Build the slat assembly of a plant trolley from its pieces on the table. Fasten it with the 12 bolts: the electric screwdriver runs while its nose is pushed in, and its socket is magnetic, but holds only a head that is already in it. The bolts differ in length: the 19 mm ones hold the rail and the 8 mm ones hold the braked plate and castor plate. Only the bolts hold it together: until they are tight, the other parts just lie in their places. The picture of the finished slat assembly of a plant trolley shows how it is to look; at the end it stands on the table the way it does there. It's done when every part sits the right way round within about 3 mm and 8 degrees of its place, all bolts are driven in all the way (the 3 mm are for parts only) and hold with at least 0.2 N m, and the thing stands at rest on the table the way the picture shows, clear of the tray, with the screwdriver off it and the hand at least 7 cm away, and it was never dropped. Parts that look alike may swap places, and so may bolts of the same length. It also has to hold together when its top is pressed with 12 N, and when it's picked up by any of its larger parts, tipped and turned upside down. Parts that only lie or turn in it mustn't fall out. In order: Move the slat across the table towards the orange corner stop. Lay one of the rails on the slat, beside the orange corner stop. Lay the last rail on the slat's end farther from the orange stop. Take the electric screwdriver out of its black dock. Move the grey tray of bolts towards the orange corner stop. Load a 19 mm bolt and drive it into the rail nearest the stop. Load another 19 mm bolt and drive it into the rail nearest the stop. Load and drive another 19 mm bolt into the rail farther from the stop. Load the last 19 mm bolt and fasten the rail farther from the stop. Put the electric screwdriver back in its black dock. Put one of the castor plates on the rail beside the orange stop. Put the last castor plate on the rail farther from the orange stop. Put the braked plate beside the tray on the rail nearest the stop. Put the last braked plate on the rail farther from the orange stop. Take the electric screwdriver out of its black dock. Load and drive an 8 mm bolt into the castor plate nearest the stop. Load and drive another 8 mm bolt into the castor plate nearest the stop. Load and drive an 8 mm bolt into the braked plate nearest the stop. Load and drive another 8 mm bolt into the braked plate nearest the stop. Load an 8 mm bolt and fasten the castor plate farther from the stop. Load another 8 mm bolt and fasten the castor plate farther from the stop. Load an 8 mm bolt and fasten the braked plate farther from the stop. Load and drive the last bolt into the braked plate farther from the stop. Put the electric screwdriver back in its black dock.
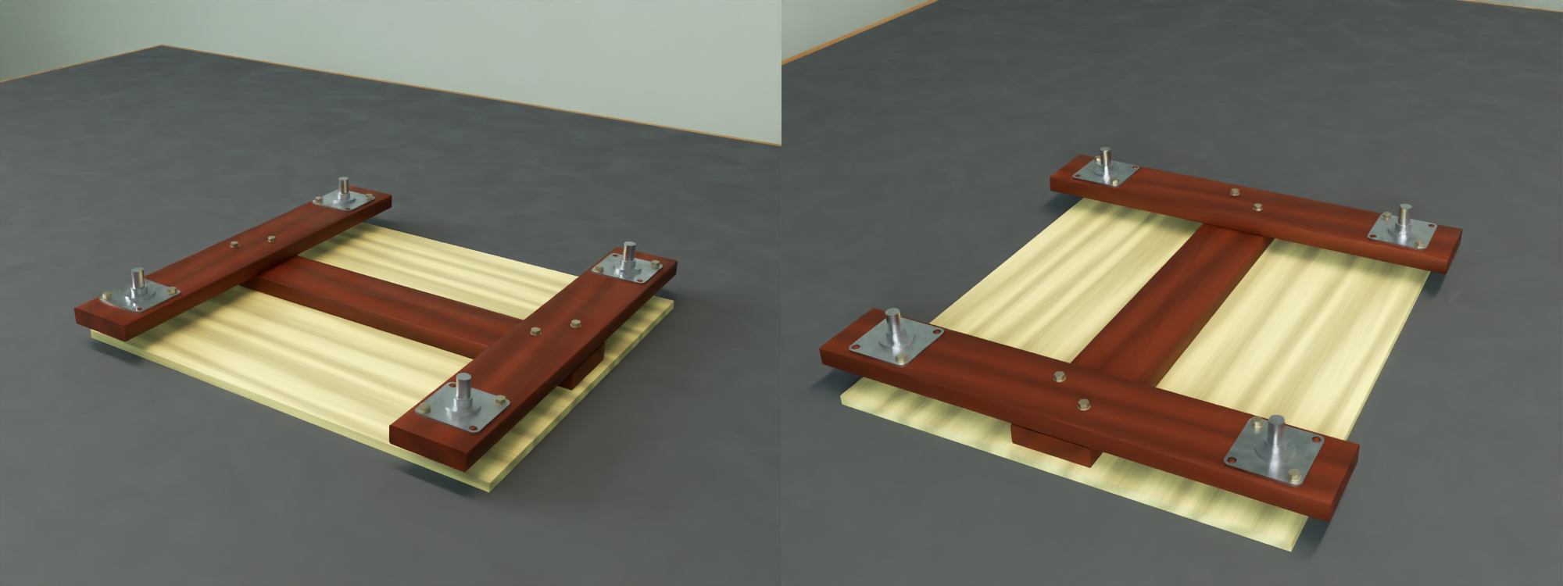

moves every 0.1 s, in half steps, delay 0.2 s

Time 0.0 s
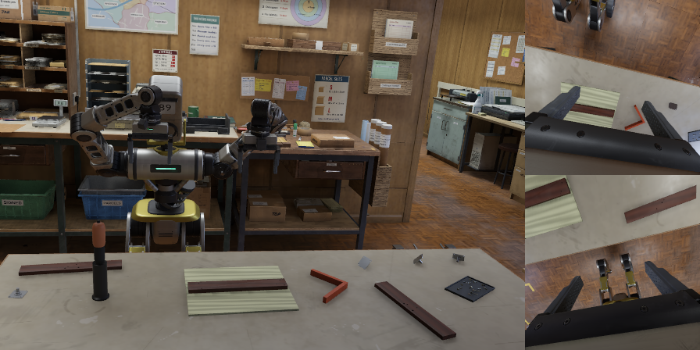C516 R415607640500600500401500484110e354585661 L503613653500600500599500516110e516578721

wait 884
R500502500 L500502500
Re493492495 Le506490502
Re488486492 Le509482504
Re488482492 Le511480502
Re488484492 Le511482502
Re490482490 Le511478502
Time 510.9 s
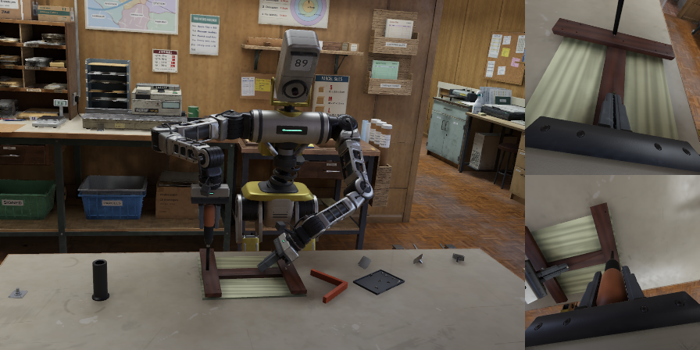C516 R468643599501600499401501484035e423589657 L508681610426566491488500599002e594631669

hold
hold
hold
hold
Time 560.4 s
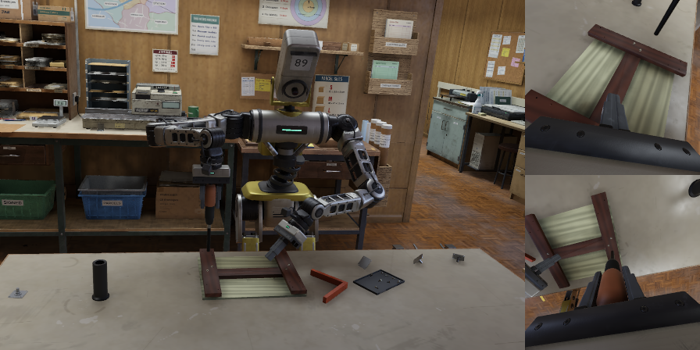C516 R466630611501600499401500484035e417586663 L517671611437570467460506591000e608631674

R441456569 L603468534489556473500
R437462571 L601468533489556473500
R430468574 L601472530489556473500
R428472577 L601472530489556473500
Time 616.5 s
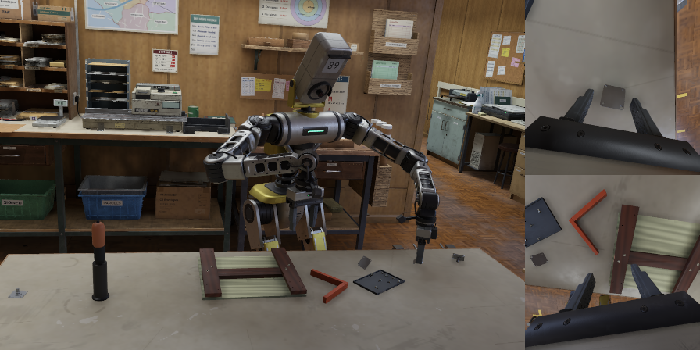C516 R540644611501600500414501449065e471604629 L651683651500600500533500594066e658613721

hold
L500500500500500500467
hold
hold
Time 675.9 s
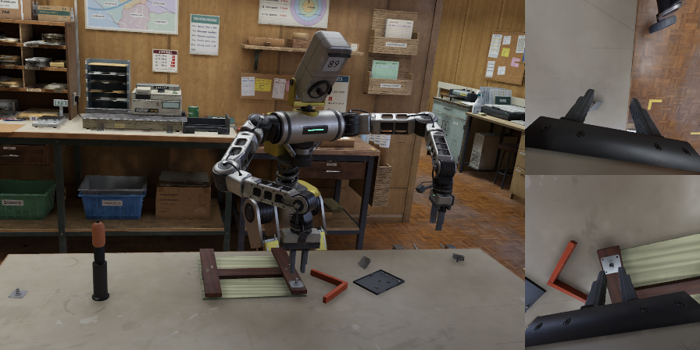C516 R536669585500600500402500481022e478610628 L670659668500600500497500600064e668577735

L552542477500410500500
L546536478500418500500
L537528482498434499500
L525522488499456497500
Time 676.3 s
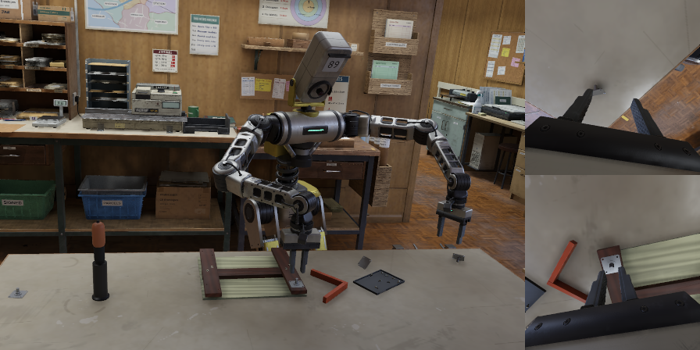C516 R536669585500600500402500481022e478610628 L681669663500600500434500575068e666583726

L513512495501476498503
L507504497500490500500
L503502499498498499495
hold
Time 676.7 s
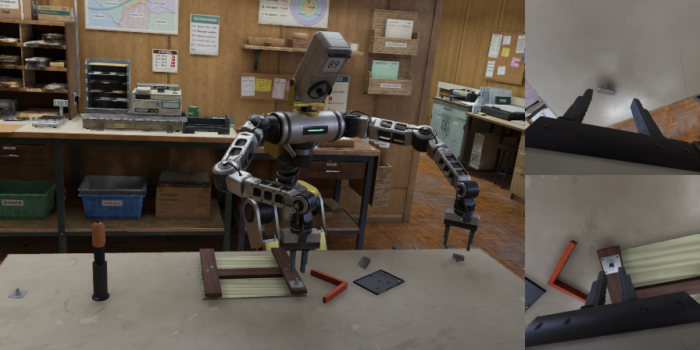C516 R536669585500600500402500481022e478610628 L687674660500600500411500547071e663588720

hold
hold
hold
hold
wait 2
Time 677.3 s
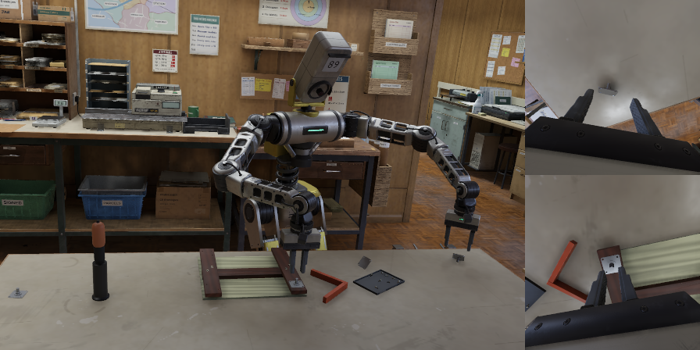C516 R536669585500600500402500481022e478610628 L688674660501600500411501546066e663588720

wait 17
L503504499
L507510500
L510520500500502500500
L513530499
L511534498500502500500
L507536497
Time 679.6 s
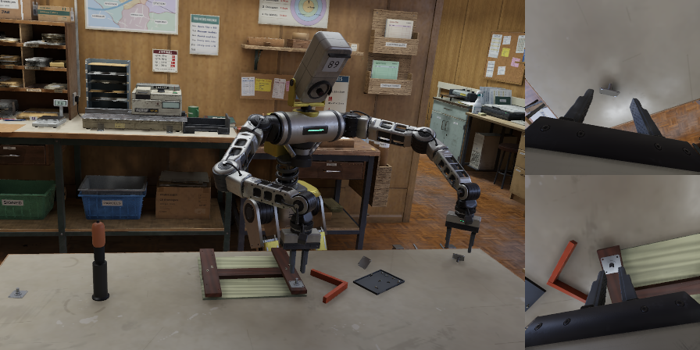C516 R536669585500600500402500481022e478610628 L689676660501600500411501546066e663590719

L503528499
L502518501
hold
L500502500
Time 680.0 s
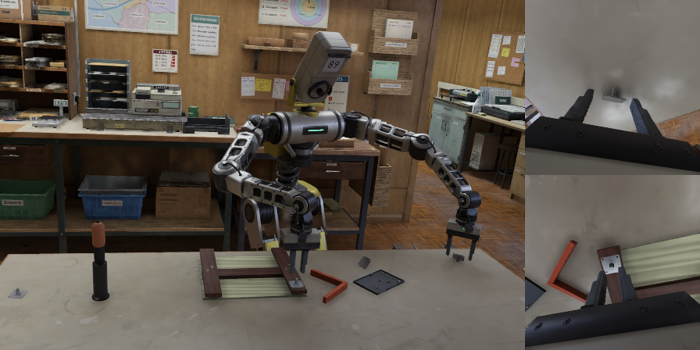C516 R536669585500600500402500481022e478610628 L690683659500600500412500547066e660595716

L500500500500500500467
hold
hold
hold
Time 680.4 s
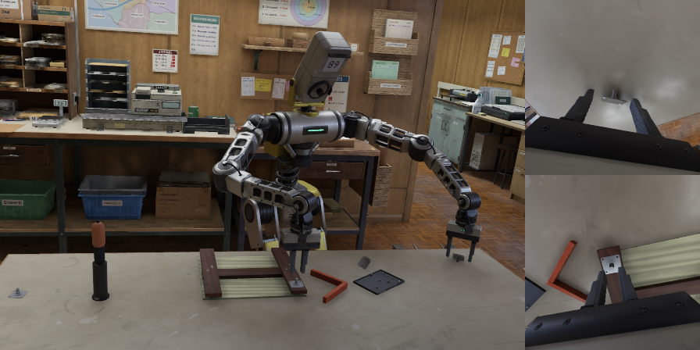C516 R536669585500600500402500481022e478610628 L691684659501600500412501547051e660596716

L500500500500500500490
L500500500500500500490
L500500500500500500490
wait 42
R502500501
R509496508502500497500 L500492500
R519492515507502490500 L498482499
R537486530512504482500 L494464498499500502500
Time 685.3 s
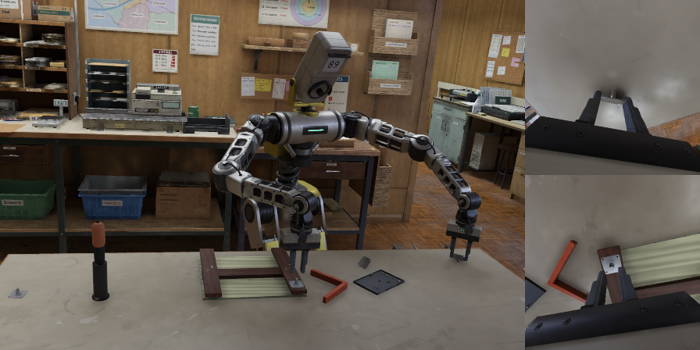C516 R536669585500600500402500481022e478610628 L691684659500600500412500547039e660596716

R557478544520504475500 L487450494498502506500
R575466556525506466500 L470444487497504512500
R584458562529506461500e505508503 L449448482494506520500e508468513
R587454564530506460500 L425456475490510529500
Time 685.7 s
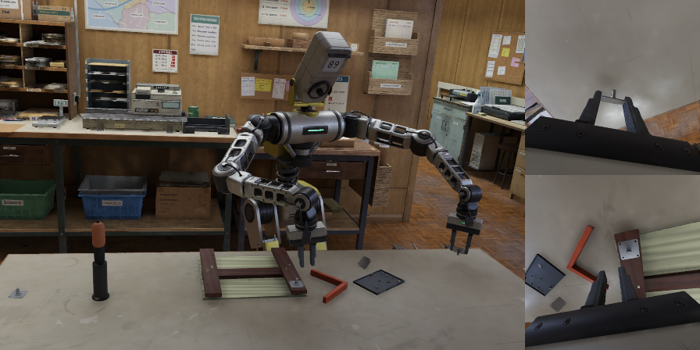C516 R546665593515598511403517485022e479611629 L689676659498600499412499548039e662591718

R588450563528506459500 L404464471487512537500
R589454565530508460500 L393470466485514540500
R586456569530508460500 L391468464485514540500
R584456572530506460500 L391464464485514543500
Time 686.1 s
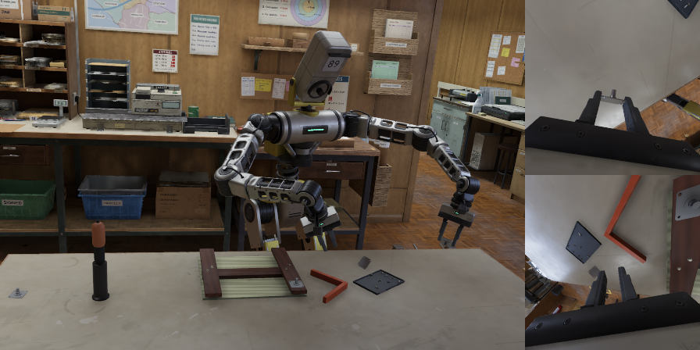C516 R565655606544585529412547496022e480614630 L671667653475597492418484555039e664587721

R584454569528506459500 L393464468485514543500
R579454561527508460500e516534516 L394464471485514540500
R572458551525506466500 L395466472485512540500e492518490
R553468536520504475500 L397466471486512541500
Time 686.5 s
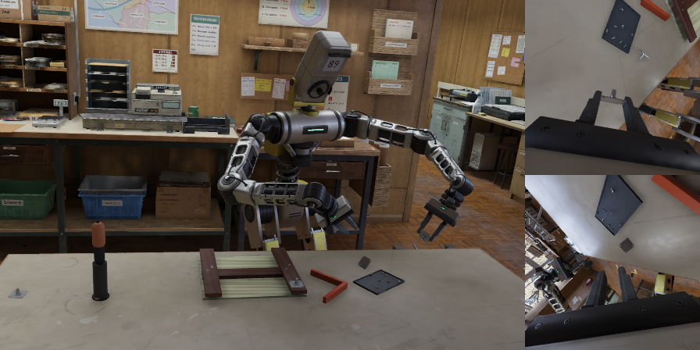C516 R583645621568561542430570513022e483622633 L648659646446583486432467566039e663590721

R536478522512504482500 L400466468483514542500
R517490511 L402466467483514542500
R505496503502500497500 L403464468485512540500
R500500500 L410468472487512537500
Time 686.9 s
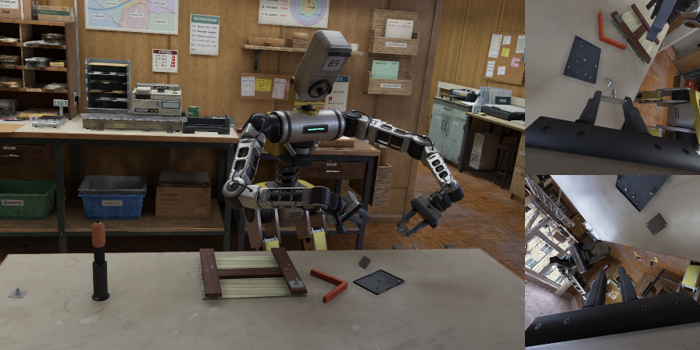C516 R593639628578543546443578524022e487627636 L626652639422561484451458576039e661596717

R500500500 L418472478489512534500
L438478484490508525500
L460484487493504517500
L481490492
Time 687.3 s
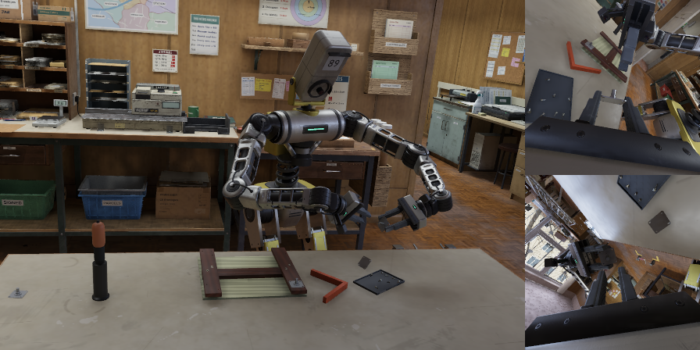C516 R594639628578542546443578525022e488627636 L607645634408537488470454584039e654604711

hold
L500500500500500500500
hold
hold
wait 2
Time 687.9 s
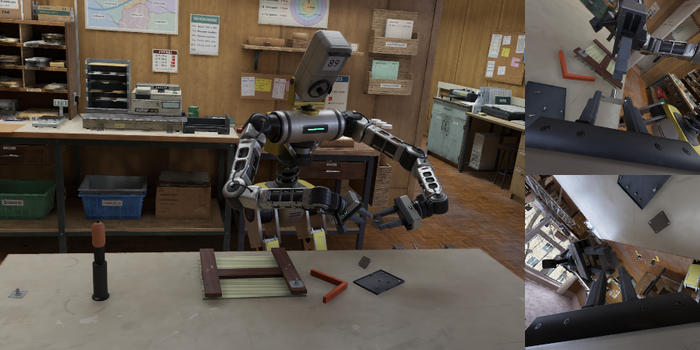C516 R594639628578542546443578525022e488627636 L604644633406532488473455585039e652606709

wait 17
R506502502
R512504503
R522508507
R528510509
R532512510501500498500
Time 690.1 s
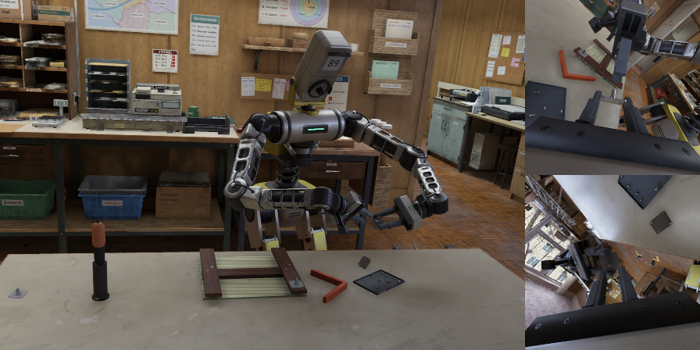C516 R595640629578542546443578525022e489627636 L604644633406532488473455585039e652606709

R530510509
R523508509
R513504506
R505502503
